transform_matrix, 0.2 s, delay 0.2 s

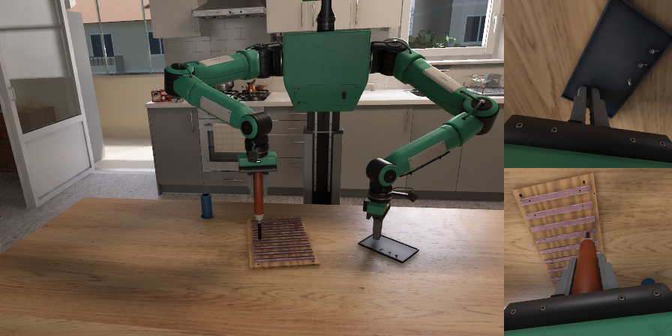R 596 -200 180, -2 -1 -100, 21 -98 0, 29. L 534 162 21, 0 0 -100, 93 -38 0, 7. Base. Camera 1617 -32 606, -93 -17 -32, -17 99 -4
right matrix: 0.978 0.209 -0.018 0.596 0.209 -0.978 -0.007 -0.200 -0.019 0.004 -1.000 0.180; gripper: 0.029
left matrix: 0.377 0.926 0.003 0.534 0.926 -0.377 -0.001 0.162 0.000 0.003 -1.000 0.021; gripper: 0.007
base: 0.000 0.000 0.000

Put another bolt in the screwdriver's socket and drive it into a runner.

right matrix: 0.978 0.209 -0.017 0.596 0.209 -0.978 -0.007 -0.200 -0.018 0.003 -1.000 0.181; gripper: 0.000
left matrix: 0.377 0.926 0.001 0.538 0.926 -0.377 -0.009 0.165 -0.008 0.004 -1.000 0.018; gripper: 0.011
